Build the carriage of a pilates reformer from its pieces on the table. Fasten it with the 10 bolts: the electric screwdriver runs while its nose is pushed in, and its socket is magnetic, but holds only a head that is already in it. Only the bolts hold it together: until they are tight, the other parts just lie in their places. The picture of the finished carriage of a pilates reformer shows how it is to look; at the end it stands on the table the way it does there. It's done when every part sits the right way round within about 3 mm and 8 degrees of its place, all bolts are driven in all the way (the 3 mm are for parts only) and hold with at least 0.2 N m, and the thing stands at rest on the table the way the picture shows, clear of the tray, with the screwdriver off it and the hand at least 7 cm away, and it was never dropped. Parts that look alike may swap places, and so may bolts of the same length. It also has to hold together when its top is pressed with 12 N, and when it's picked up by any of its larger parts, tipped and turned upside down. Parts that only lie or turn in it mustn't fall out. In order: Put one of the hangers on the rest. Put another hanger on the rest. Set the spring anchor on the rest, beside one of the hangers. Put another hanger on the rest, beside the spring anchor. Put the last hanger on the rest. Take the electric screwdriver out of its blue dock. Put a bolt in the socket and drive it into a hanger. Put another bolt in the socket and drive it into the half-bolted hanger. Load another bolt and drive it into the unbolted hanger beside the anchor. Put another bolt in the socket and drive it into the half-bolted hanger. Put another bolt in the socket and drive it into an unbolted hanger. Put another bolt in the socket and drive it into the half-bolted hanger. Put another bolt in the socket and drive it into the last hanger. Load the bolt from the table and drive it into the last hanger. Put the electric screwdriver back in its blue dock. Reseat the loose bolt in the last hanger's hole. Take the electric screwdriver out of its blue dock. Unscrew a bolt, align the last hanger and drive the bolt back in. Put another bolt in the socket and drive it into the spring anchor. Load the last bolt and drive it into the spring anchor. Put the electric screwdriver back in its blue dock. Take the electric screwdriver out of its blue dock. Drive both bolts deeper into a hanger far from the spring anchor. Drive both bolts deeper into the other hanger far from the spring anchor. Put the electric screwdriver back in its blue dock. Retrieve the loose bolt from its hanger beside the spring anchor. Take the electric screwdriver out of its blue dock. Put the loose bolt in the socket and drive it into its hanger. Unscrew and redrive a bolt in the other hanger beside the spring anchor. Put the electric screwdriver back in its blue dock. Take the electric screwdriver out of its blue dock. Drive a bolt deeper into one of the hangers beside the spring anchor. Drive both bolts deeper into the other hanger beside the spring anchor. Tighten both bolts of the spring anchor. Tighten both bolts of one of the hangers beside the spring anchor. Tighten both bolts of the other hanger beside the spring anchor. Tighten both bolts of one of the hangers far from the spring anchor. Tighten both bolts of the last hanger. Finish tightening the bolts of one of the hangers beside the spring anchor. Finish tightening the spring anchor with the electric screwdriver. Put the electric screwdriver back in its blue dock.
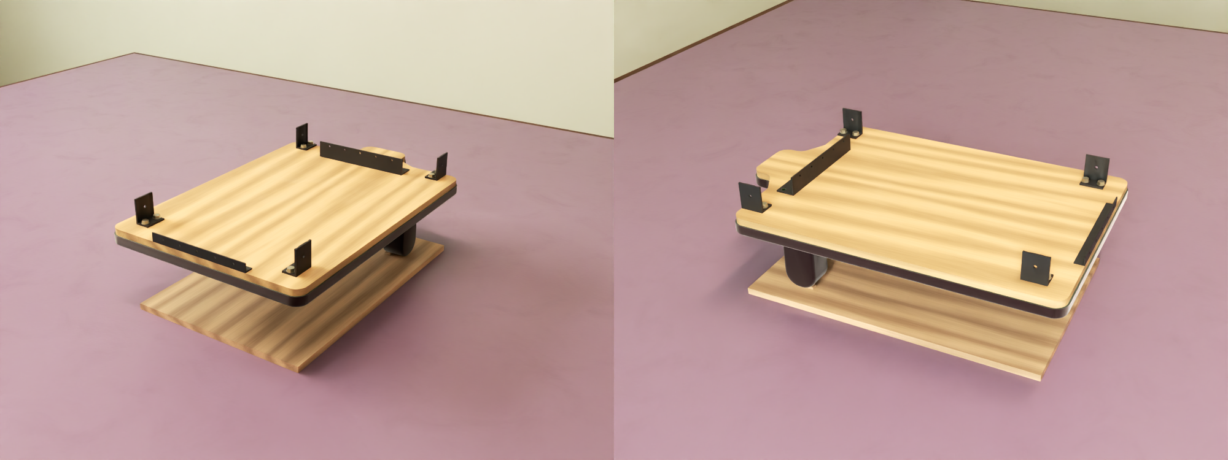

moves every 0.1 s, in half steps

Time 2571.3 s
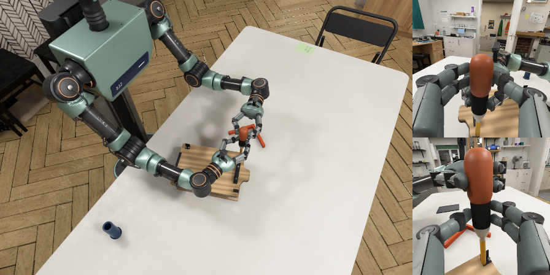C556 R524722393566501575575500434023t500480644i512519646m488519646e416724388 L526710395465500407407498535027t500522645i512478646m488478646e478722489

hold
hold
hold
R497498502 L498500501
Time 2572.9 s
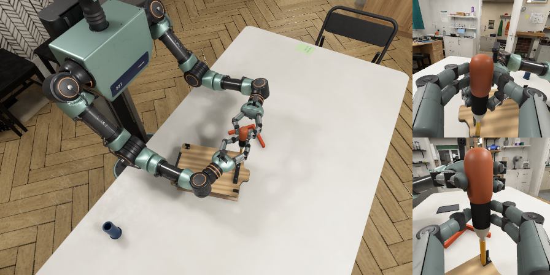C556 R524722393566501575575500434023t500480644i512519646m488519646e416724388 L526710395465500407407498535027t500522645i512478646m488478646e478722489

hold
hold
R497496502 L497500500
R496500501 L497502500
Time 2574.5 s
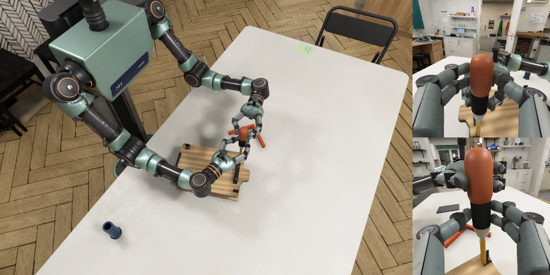C556 R524722393566501575575500434023t500480644i512519646m488519646e416724388 L526710395464500407407498536027t500522645i512478646m488478646e478722489

hold
hold
R497494502500496500500t500518493i500485495m500485494 L498496501500498500500
R498494501500490500500t500502500i500498500m500498500 L496496501500492500500
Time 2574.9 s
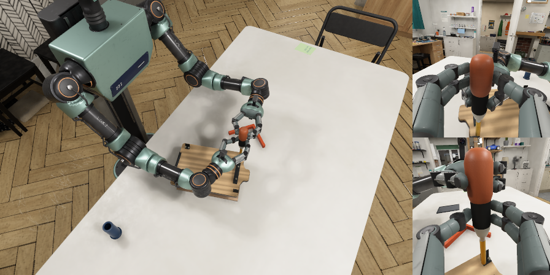C556 R524722393566501575575500434023t500480644i512520646m488519646e416724388 L526710395465500406406498535027t500522645i512478646m488478646e478722489

R498492501500488500500t500499500i500501500m500501500 L496494501500488500500
Rt500497500i500502500m500502500
R500494503t500497500i500503500m500503500 L497494500499498498500
R500496503t500493500i500508500m500507500 L498494501
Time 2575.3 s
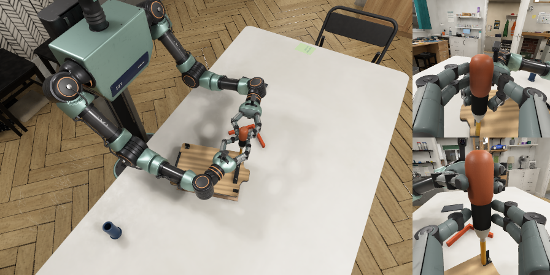C556 R524721393562501579579501438029t500476645i512523647m488523646e418721386 L526709395470500405405498530027t500522645i512478646m488478646e475724490

Rt500493500i500508499m500508500
R498496501m500506500 L497492502i500527489
R497494500i500502500
R496492501 L496490501
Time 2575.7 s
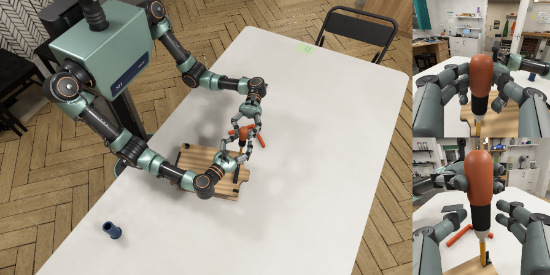C556 R524721393562501579579501438043t500470645i512530646m488530646e419721386 L526709395470500405405499530027t500522645i512478646m488478646e475724490

R496494501
R497494502 L498494501
R498494501 L500492503
R498492501500504500500 L500492503500504500500
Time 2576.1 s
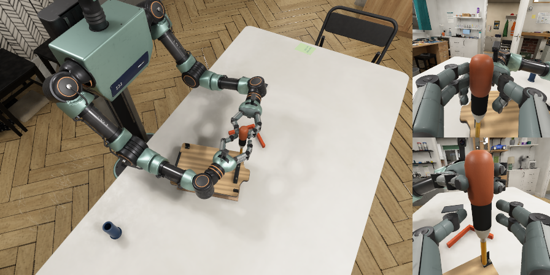C556 R524720393562501579579501438043t500470645i512530647m488530646e418721386 L526708395470500405405499530027t500522645i512478646m488478646e475724490

R497490502500508500500 L498490501500508500500
R495490504500508500500 L498490501500508500500
R494492502499506498500 L498490501500508500500
R496496501
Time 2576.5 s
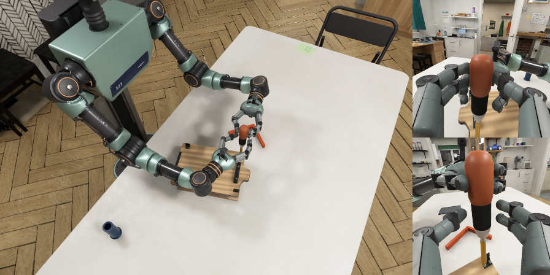C556 R524719393565502576576500435043t500470645i512530647m488530646e416723388 L526707395465500406406498535027t500522645i512478646m488478646e478722489

R498498501502502499500
hold
hold
hold
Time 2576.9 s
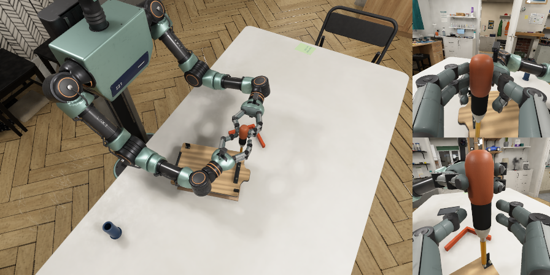C556 R524719393566501575575501434043t500470645i512530647m488530646e416724388 L526707395464500407407498536027t500522645i512478646m488478646e478721489

hold
hold
hold
hold
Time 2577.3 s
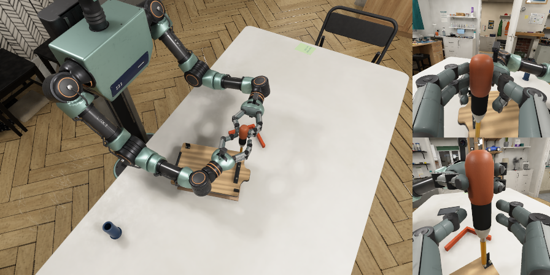C556 R524719393566501575575501434043t500470645i512530647m488530646e416724388 L526707395464500407407498536027t500522645i512478646m488478646e478721489

hold
hold
hold
hold
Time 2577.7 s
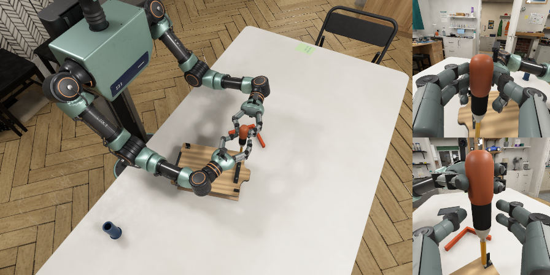C556 R524719393566501575575500434043t500470645i512530647m488530646e416724388 L526707395464500407407498536027t500522645i512478646m488478646e478721489

hold
hold
hold
hold
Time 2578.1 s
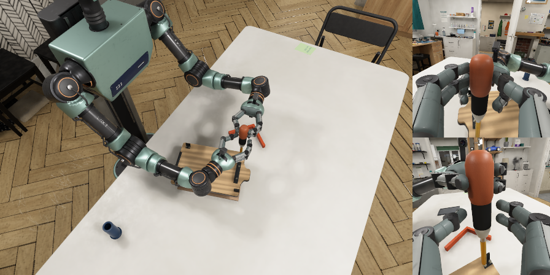C556 R524719393566501575575500434043t500470645i512530647m488530646e416724388 L526707395464500407407498536027t500522645i512478646m488478646e478721489

hold
hold
hold
hold
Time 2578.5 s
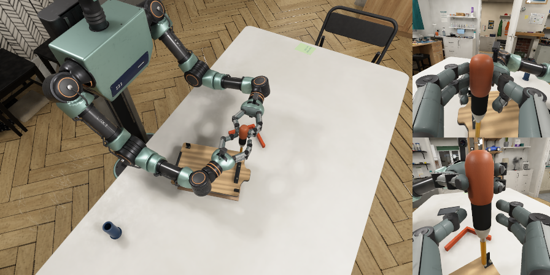C556 R524719393566501575575500434043t500470645i512530647m488530646e416724388 L526707395464500407407498536027t500522645i512478646m488478646e478721489

hold
hold
hold
hold
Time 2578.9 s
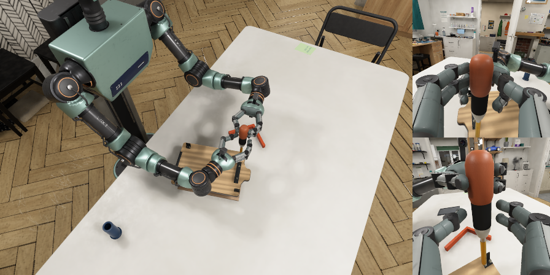C556 R524719393566501575575500434043t500470645i512530647m488530646e416724388 L526707395464500407407498536027t500522645i512478646m488478646e478721489

hold
hold
hold
hold
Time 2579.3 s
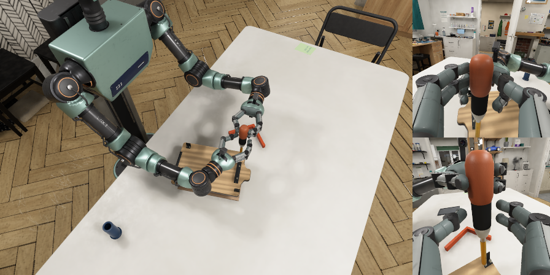C556 R524719393566501575575500434043t500470645i512530647m488530646e416724388 L526707395464500407407498536027t500522645i512478646m488478646e478721489

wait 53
R497494500t500493500i500506500m500506500 L497494500
R497488502 L497488500
R496482498 L496480495
R496476491 L497476490
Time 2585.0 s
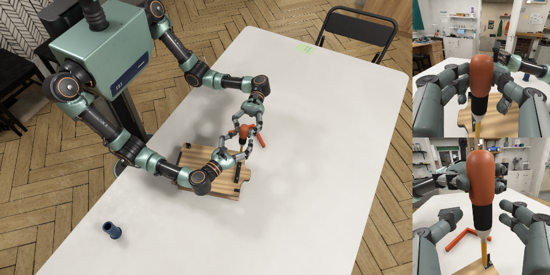C556 R524717393566501575575500434055t500463645i512535647m488535646e416724388 L526705394464500407407498536027t500522645i512478646m488478646e479721488

R495474476 L496474478
R494478462 L494476462503500500500
R494488455501502502500 L492482452
R494496455 L493494453
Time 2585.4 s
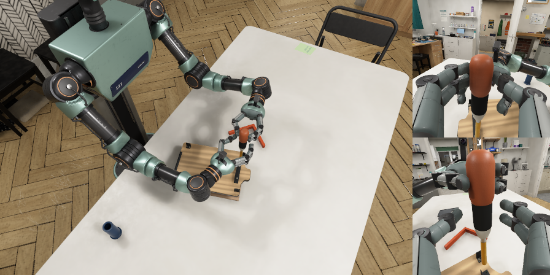C556 R523713385567501575575501433056t500463645i512535647m488535646e416721383 L525701386464501407407498536027t500522645i512478646m488478646e479718482

R494504465 L495502466
R496506481 L497504482500498500500
R498504494 L498502494
hold
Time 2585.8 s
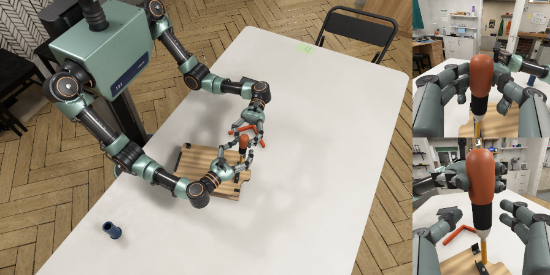C556 R523715381567501575575501433056t500463645i512535647m488535646e416720379 L525703382465501406406498535027t500522645i512478646m488478646e479717479

L497498502
hold
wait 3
Lm500525491
hold
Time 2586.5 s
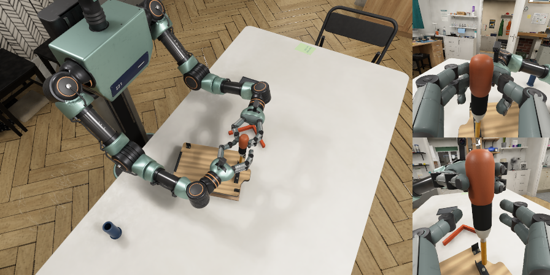C556 R523715381567501575575501433056t500463645i512535647m488535646e416720379 L524703382465501406406498535027t500522645i512478646m488478646e479717479

hold
Lm500525490
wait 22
Lm500526490
hold
hold
hold
hold
hold
hold
hold
hold
hold
hold
hold
hold
hold
hold
hold
hold
hold
Rt500501500i500498500m500499500
R497502502t500505500i500495500m500495500 L498502504
R498510504503498500500 L498510507
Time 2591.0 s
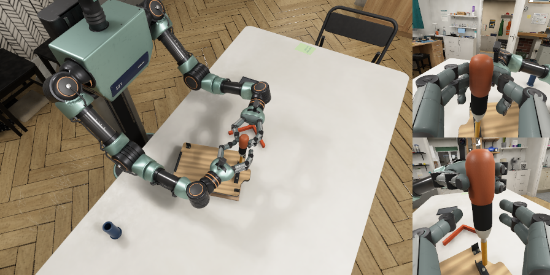C556 R523715381567501575575501433053t500464645i512534647m488534646e416720379 L524703382465501406406498535027t500522645i512478646m488477646e479717479

R497518502i500496500 L498518507
R498518501t500503500i500497500m500497500 L498520504
R497514500t500511498i500491498m500492498 L497514502
R496504501502500499500t500517496i500487497m500487497
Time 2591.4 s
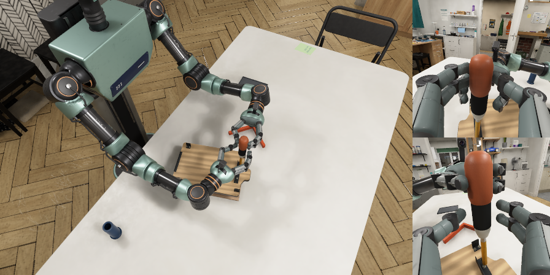C556 R523719381566500575575502434042t500470645i512528646m488529646e416720379 L524707383465501406406497535027t500522645i512478646m488477646e478718480

Rt500499501i500502501m500501501
Ri500506501 L498496501m500526489
Rt500489503i500508502
Rt500495500
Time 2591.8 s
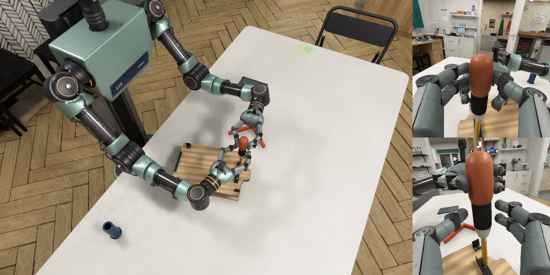C556 R522719381566499575575503434042t500470646i512529646m488529647e416720379 L524707383465501406406498535027t500522645i512478646m488477646e478718480

Rt500499500i500501500m500501500
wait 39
Lt500468484
hold
hold
hold
hold
hold
hold
R496500501 L497498502
R496500501497500500500 L494498502
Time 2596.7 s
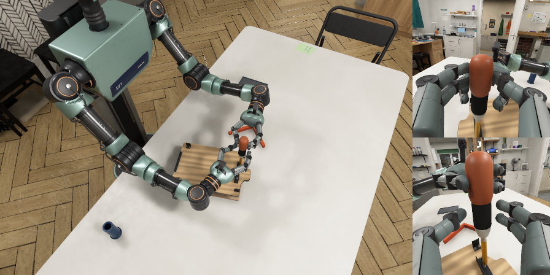C556 R522719381566499575575503434044t500469645i512530647m488530647e416720379 L524707383465501406406498535027t500522645i512478646m488478646e478718480

R497502502 L494498502
hold
R498500504 L497500502
R498502504 L498502504
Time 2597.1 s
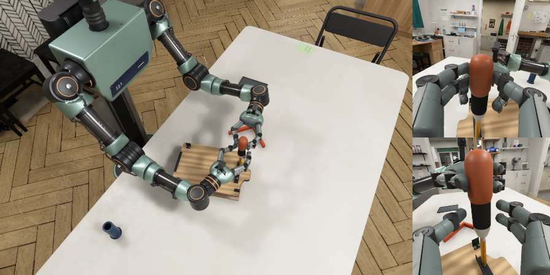C556 R522720381566500575575502434044t500469645i512530647m488530647e416720379 L524708383465501406406498535027t500522645i512478646m488478646e478718480

R498502501 L498502504
R498502501t500505500i500495500m500494500 L498500501
R498502501 L498500501
R497502502t500505500i500495500 L498500501
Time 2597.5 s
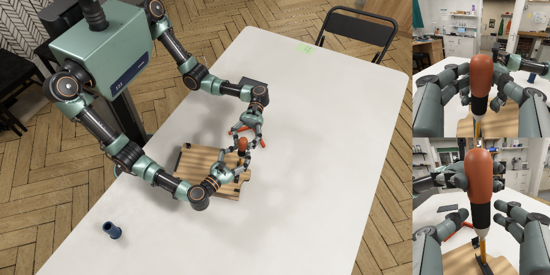C556 R522721381566500575575502434035t500473645i512526647m488525647e416720379 L524708383465501406406498535027t500522645i512478646m488478646e478718480

Rt500505500i500495500m500494500
Rt500505500i500495500m500494500
Rt500505500i500495500m500494500
Rt500505500i500495500m500499500
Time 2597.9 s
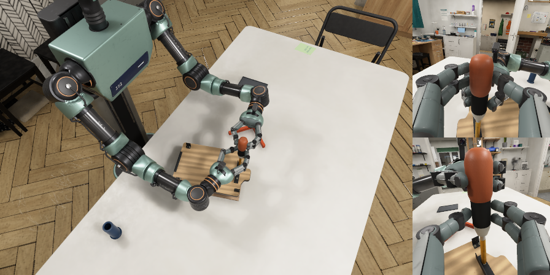C556 R522721381566500575575502434027t500478646i512522647m488521647e416720379 L524708383465501406406498535027t500522645i512478646m488478646e478718480

Rt500506498i500496499m500494498
Rt500519492i500486495m500484494
Rt500530485i500477490m500475489
Rt500532482i500474488m500472487
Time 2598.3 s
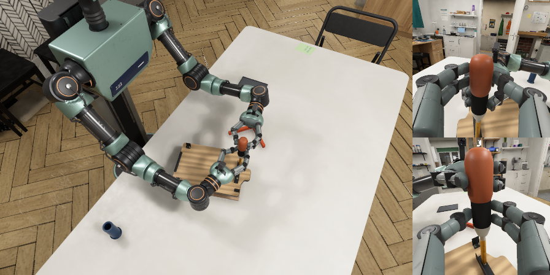C556 R522721381566500575575502434023t500480645i512520646m488520646e416720379 L524709383465501406406498535027t500522645i512478646m488478646e478718480

Rt500532483i500474489m500472488 Li500527488
Rt500532483
hold
Ri500474489
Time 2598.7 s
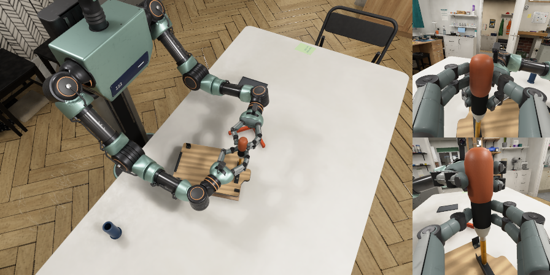C556 R522721381566500575575502434023t500480645i512520646m488520646e416720380 L524709383465501406406498535027t500522645i512478646m488478646e478718480

L497498502
hold
hold
hold
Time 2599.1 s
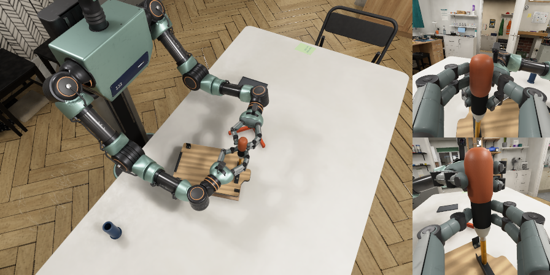C556 R522721381566500575575502434023t500480645i512520646m488520646e416720380 L524709383465501406406498535027t500522645i512478646m488478646e477718480

hold
hold
hold
hold
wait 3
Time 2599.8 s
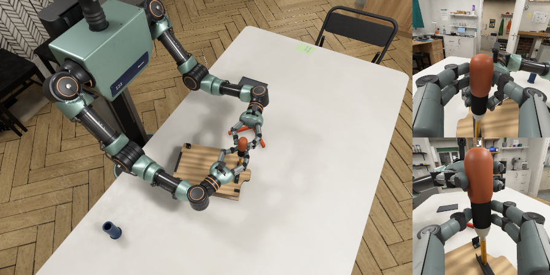C556 R522721381566500575575502434023t500480645i512520646m488520646e416720380 L524709383465501406406498535027t500522645i512478646m488478646e477718480

hold
hold
hold
hold
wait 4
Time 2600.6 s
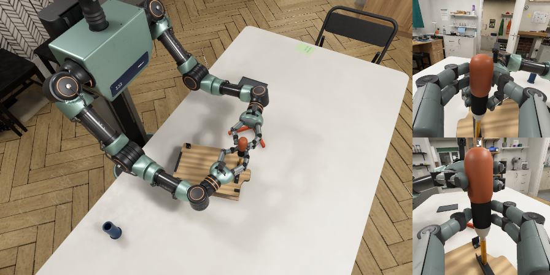C556 R522721381566500575575502434023t500480645i512520646m488520646e416720380 L524709383465501406406498535027t500522645i512478646m488478646e477718480

Li500527489
hold
hold
hold
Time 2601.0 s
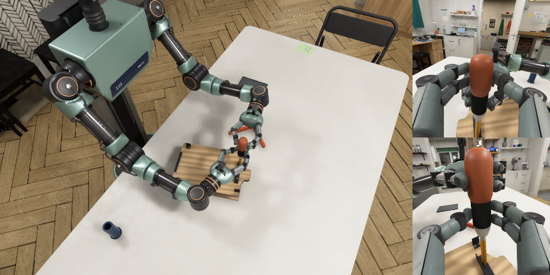C556 R522721381566500575575502434023t500480645i512520646m488520646e416720380 L524709383465501406406498535027t500522645i512478646m488478646e477718480

hold
hold
hold
hold
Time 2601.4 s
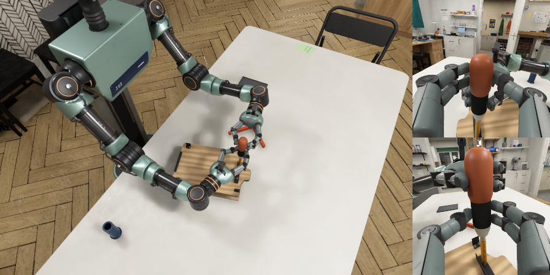C556 R522721381566500575575502434023t500480645i512520646m488520646e416720380 L524709383465501406406498535027t500522645i512478646m488478646e477718480

hold
hold
hold
hold
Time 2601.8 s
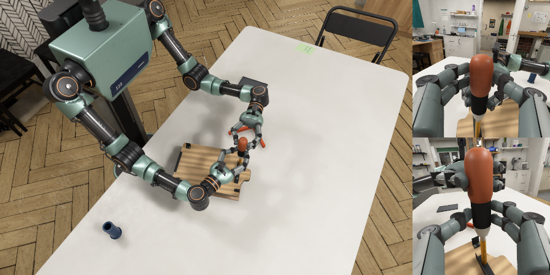C556 R522721381566500575575502434023t500480645i512520646m488520646e416720380 L524709383465501406406498535027t500522645i512478646m488478646e477718480

hold
hold
hold
hold
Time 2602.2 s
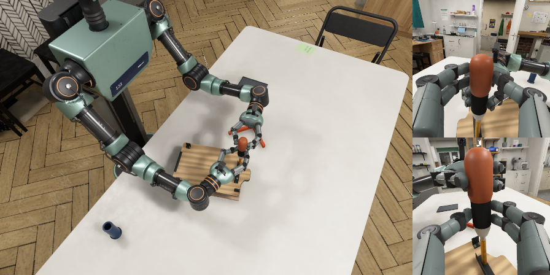C556 R522721381566500575575502434023t500480645i512520646m488520646e416720380 L524709383465501406406498535027t500522645i512478646m488478646e477718480

hold
hold
hold
hold
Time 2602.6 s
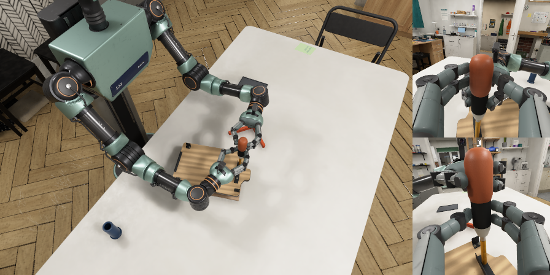C556 R522721381566500575575502434023t500480645i512520646m488520646e416720380 L524709383465501406406498535027t500522645i512478646m488478646e477718480

hold
Ri500474488
hold
hold
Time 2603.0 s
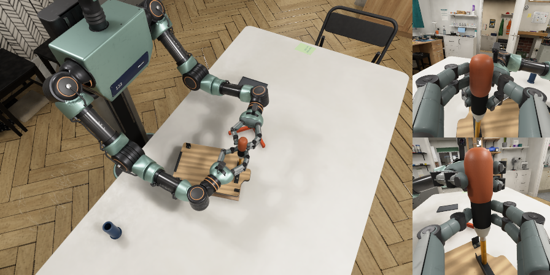C556 R522721381566500575575502434023t500480645i512520646m488520646e416720380 L524709383465501406406498535027t500522645i512478646m488478646e477718480

hold
hold
R498498501 L498500501
R498502501 L498504501
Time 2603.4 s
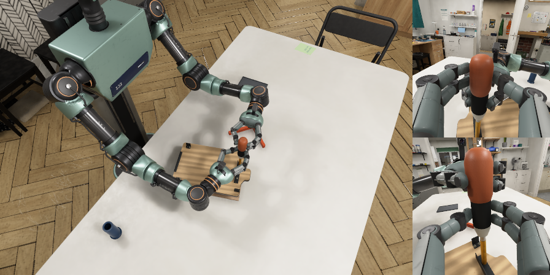C556 R522721381566500575575502434023t500480645i512520646m488520646e416720380 L524709383465501406406498535027t500522645i512478646m488478646e478718480

R498506501 L498508501
R498510501 L498512501
R498510501500500500500 L498512501
hold
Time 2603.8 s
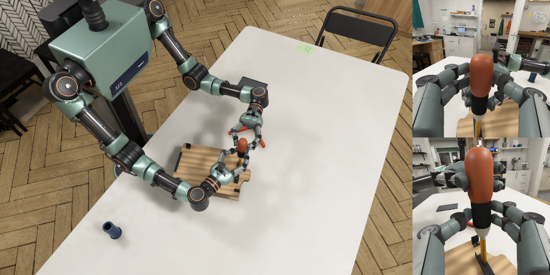C556 R522723381566500575575501434023t500480645i512520646m488520646e416720379 L524710383465501406406498535027t500522645i512478646m488478646e478718480

hold
hold
hold
hold
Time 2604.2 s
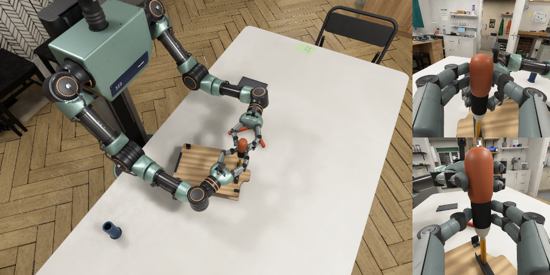C556 R522723381566500575575502434023t500480645i512520646m488520646e416720379 L524710383465501406406498535027t500522645i512478646m488478646e478718480

R500496500 L498500501
R500492500 L498494501
R498488501 L498492501
R498488501 L497492502
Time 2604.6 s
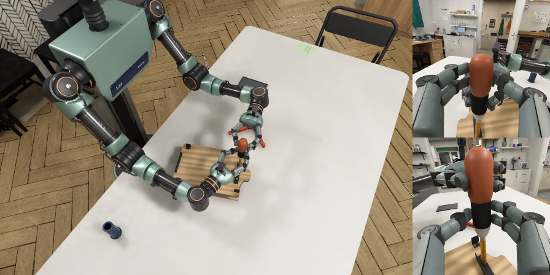C556 R522722381566500575575502434023t500480645i512520646m488520646e416720379 L524710383465501406406497535027t500522645i512478646m488478646e478718480

hold
hold
L497496502
hold
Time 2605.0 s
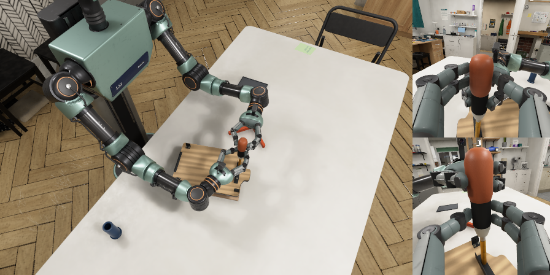C556 R522722381566500575575502434023t500480645i512520646m488520646e416720380 L524709383465501406406498535027t500522645i512478646m488478646e477718480

hold
hold
R498498501 L497502502
R498504501 L497506502
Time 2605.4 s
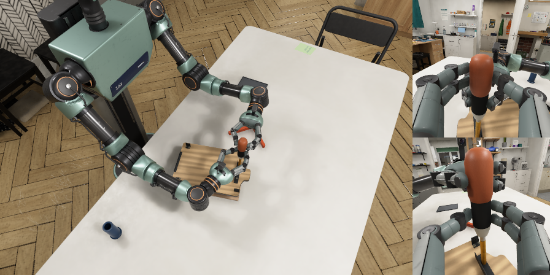C556 R522722381566500575575502434023t500480645i512520646m488520646e416720379 L524709383465501406406498535027t500522645i512478646m488478646e477718480

R498508501 L498510504
R498510501 L500512503
hold
hold
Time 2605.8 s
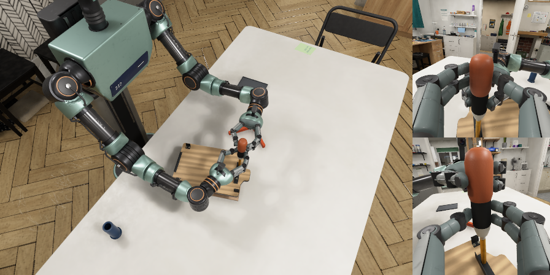C556 R522723381566500575575501434023t500480645i512520646m488520646e416720379 L524711383465501406406498535027t500522645i512478646m488478646e477718480

R500498500 L500498503
R500494500 L500494503
R498492501 L500492503
R498492501
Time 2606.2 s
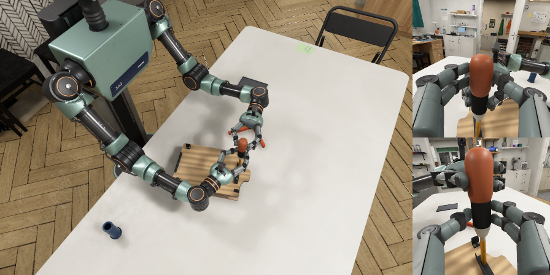C556 R522722381566500575575502434023t500480645i512520646m488520646e416720379 L524710383465501406406497535027t500522645i512478646m488478646e478718480

L497494502
hold
hold
R498496501
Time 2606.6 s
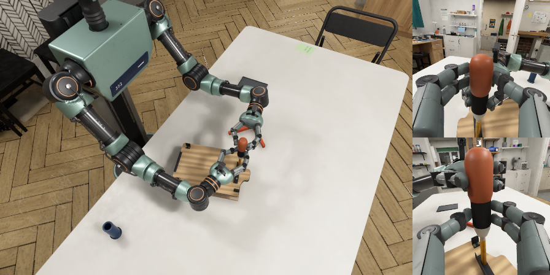C556 R522722381566500575575502434023t500480645i512520646m488520646e416720380 L524709383465501406406497535027t500522645i512478646m488478646e477718480

hold
hold
R498500501 L500502503
R498504501 L500504503
